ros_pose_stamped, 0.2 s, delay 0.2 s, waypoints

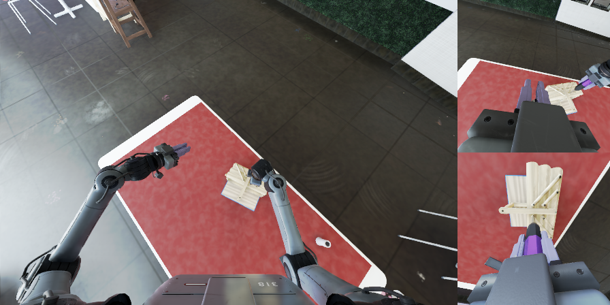R 382 -138 300, 1 0 -100, 97 -25 1, 31. L 481 190 504, 60 -60 -53, -71 -71 0, 13. Base. Head 0 69. Camera 216 0 1125, 36 0 -93, 0 -100 0
right_pose: {position: {x: 0.3820, y: -0.1376, z: 0.3003}, orientation: {x: 0.791, y: 0.612, z: 0.002, w: 0.003}}
right_gripper: {position: 0.0314}
left_pose: {position: {x: 0.4806, y: 0.1896, z: 0.5038}, orientation: {x: 0.807, y: -0.335, z: 0.449, w: 0.186}}
left_gripper: {position: 0.0132}
base: {forward: 0.0000, left: 0.0000, turn_left: 0.000}
head: {pan: -0.001, tilt: 1.200}

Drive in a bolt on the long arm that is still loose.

right_pose: {position: {x: 0.3801, y: -0.1376, z: 0.2980}, orientation: {x: 0.791, y: 0.612, z: 0.000, w: 0.000}}
right_gripper: {position: 0.0215}
left_pose: {position: {x: 0.4801, y: 0.1895, z: 0.5034}, orientation: {x: 0.807, y: -0.335, z: 0.449, w: 0.186}}
base: {forward: 0.0000, left: -0.0003, turn_left: 0.000}
head: {pan: 0.001, tilt: 1.199}
